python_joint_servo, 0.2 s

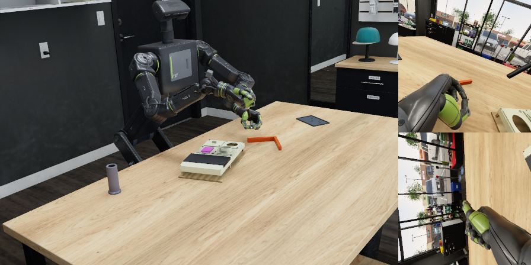R joints 52 28 -24 78 29 -39 144, 751 -257 297, 78 56 27, 58 -51 -64, 0, tips 57 99 78, 22 32 66, 5 28 63, -11 27 62, -28 38 71. L joints 58 11 -80 85 -2 -59 138, 602 -98 63, 45 -69 -57, -86 -51 -5, 0, tips 18 -39 106, 19 -51 108, 6 -44 67, -10 -41 60, -22 -40 54. Torso joints 337. Base. Camera 1712 -1724 731, -62 71 -32, 76 64 -6
right.servo_j([0.910, 0.497, -0.411, 1.363, 0.513, -0.683, 2.507])
right.gripper.move(0.000)
right.move_thumb(0.057, 0.099, 0.078)
right.move_index(0.022, 0.032, 0.066)
right.move_middle(0.005, 0.028, 0.063)
right.move_ring(-0.011, 0.027, 0.062)
right.move_little(-0.028, 0.038, 0.071)
left.servo_j([1.004, 0.199, -1.393, 1.487, -0.044, -1.031, 2.417])
left.gripper.move(0.000)
left.move_thumb(0.018, -0.039, 0.106)
left.move_index(0.019, -0.051, 0.108)
left.move_middle(0.006, -0.044, 0.067)
left.move_ring(-0.010, -0.041, 0.060)
left.move_little(-0.022, -0.040, 0.054)
torso.move(0.337)
base.move(0.000, 0.000, 0.000)

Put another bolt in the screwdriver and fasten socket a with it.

right.servo_j([0.913, 0.497, -0.412, 1.363, 0.515, -0.691, 2.507])
right.move_index(0.022, 0.035, 0.062)
right.move_middle(0.005, 0.033, 0.058)
right.move_ring(-0.012, 0.030, 0.057)
right.move_little(-0.028, 0.039, 0.069)
left.servo_j([1.004, 0.199, -1.393, 1.488, -0.043, -1.031, 2.416])
left.move_thumb(0.018, -0.041, 0.104)
left.move_index(0.020, -0.049, 0.106)
left.move_middle(0.006, -0.044, 0.068)
left.move_ring(-0.011, -0.041, 0.060)
left.move_little(-0.021, -0.040, 0.054)
